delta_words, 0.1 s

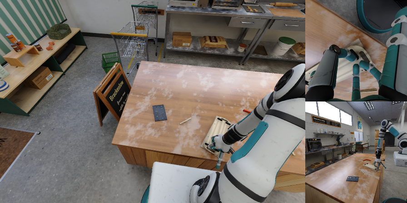R 409 864 299, -4 100 3, -84 -5 54, 17, tips 0 -17 133, 113 -37 129, 10 13 132, -10 13 133, -112 -36 129. Base. Camera 900, 0 78 62, 100 0 0

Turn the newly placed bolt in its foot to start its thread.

R down 1 tipaway 0 open 1t500501500i501500499m500500500r500499500l500500500 B500500500
